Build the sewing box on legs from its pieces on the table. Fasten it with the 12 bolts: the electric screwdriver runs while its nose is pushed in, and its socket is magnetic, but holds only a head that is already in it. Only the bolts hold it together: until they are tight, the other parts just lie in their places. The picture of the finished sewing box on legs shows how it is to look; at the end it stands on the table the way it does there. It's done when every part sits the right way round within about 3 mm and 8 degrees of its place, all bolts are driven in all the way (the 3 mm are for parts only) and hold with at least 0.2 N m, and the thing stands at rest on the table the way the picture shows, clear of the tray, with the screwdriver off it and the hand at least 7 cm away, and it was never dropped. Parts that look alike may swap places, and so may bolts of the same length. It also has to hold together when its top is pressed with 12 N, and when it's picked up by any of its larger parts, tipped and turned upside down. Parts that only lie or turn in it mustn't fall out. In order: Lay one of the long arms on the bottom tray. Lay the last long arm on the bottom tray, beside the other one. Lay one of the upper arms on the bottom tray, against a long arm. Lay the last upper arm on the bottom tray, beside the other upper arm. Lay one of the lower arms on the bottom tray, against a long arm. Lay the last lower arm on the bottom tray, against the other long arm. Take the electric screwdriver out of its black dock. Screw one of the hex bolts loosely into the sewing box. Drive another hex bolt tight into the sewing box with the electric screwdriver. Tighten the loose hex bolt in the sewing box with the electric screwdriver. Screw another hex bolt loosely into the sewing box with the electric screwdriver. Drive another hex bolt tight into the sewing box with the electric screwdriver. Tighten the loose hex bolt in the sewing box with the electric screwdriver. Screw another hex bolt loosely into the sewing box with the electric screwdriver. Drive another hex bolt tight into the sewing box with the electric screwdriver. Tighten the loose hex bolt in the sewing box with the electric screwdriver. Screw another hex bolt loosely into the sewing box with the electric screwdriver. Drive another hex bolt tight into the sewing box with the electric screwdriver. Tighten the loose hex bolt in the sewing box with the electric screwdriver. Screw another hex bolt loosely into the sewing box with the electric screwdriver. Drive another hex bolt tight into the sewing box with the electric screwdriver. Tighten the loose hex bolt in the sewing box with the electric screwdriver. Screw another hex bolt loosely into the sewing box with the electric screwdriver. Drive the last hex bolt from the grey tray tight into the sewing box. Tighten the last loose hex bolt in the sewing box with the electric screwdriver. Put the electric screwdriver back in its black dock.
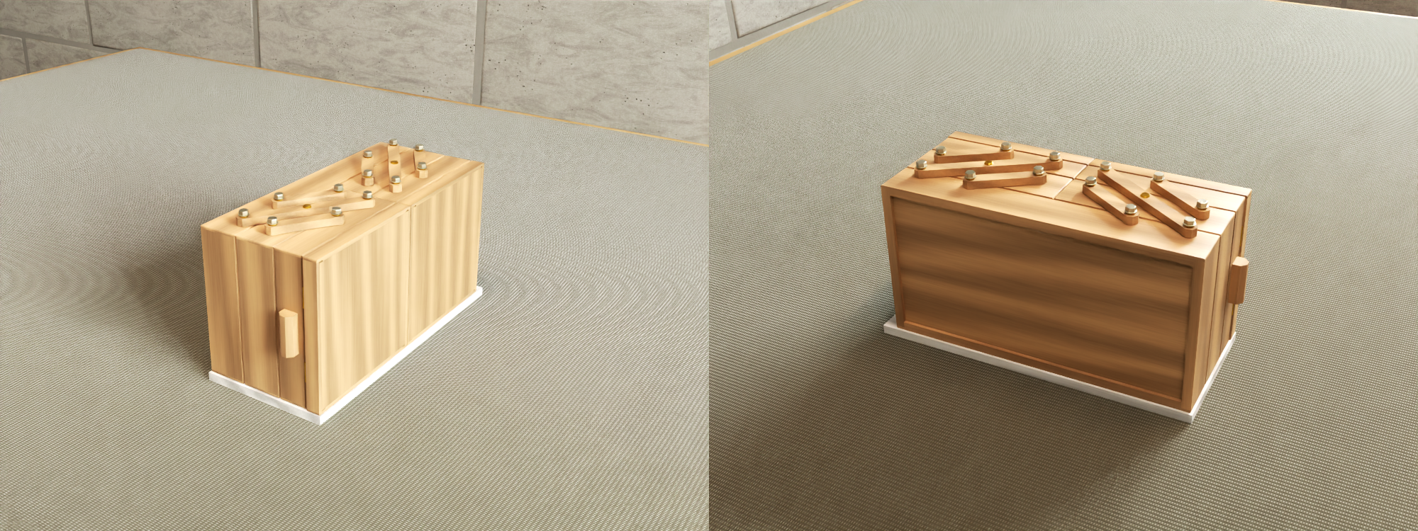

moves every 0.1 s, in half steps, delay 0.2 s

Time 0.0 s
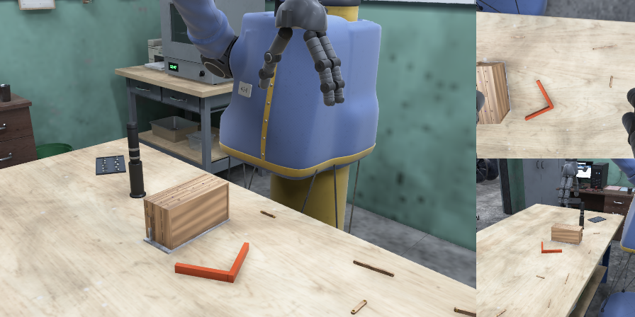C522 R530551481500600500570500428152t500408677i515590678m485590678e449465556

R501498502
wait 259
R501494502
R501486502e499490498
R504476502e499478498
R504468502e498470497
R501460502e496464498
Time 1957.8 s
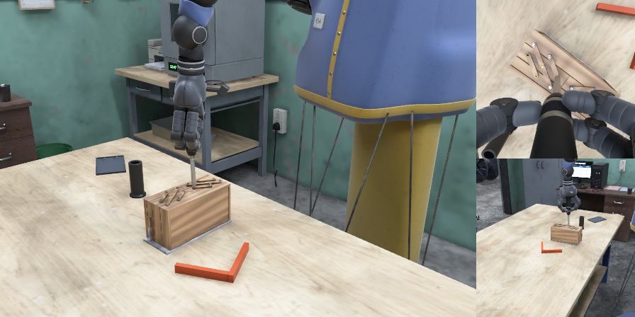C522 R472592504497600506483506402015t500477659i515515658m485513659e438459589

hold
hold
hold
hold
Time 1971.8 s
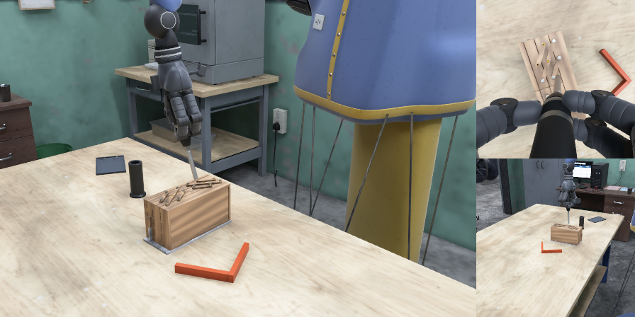C522 R469586506514599495550488414015t500476659i515515658m485513660e433455607

R518496502494464508500
R516496502494464508500
R516496502494464508500e510482492
R516496502496464508500
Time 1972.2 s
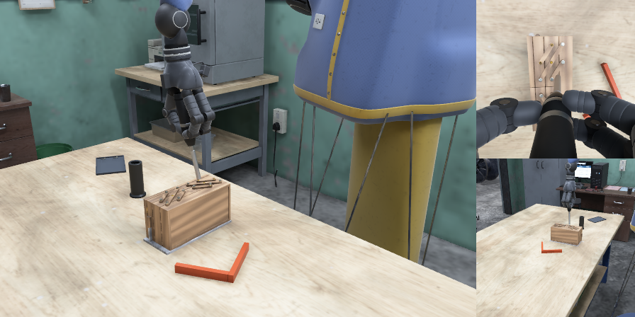C522 R472586506509599493574488434015t500476659i515515658m485513660e435451606

R518494500496464508500
R518494500496464506500
R516496502496464506500
R516498502496464508500e512484490
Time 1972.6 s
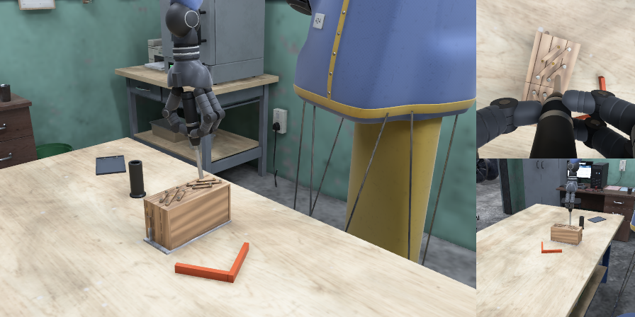C522 R474586507507599492589491454015t500476659i515515658m485513660e438447604

R516496502498464508500
R516494500498464506500
R516496500498464506500
R516498502500464508500e514484488
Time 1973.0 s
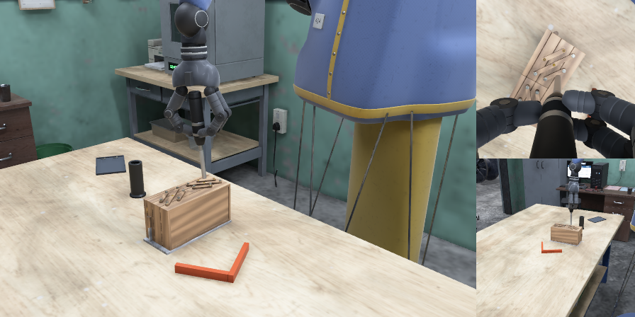C522 R477586507504600491598495481015t500477659i515515658m485513660e440444602

R516496502500464508500
R518494500500464506500
R516496500500466506500
R514498502500468506500e512488488
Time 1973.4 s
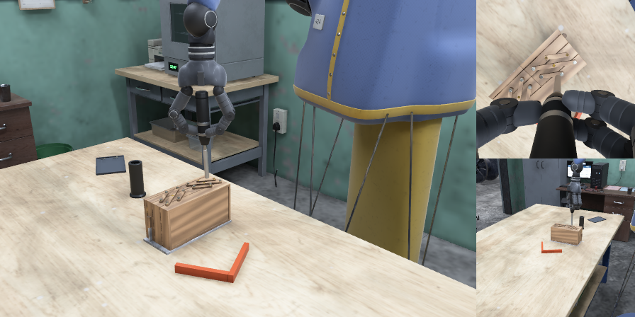C522 R480586508501600491600500508015t500477659i515515658m485513660e443440599

R512500502500474504500
R510504500500484502500
R506506500500492502500m500490495
hold
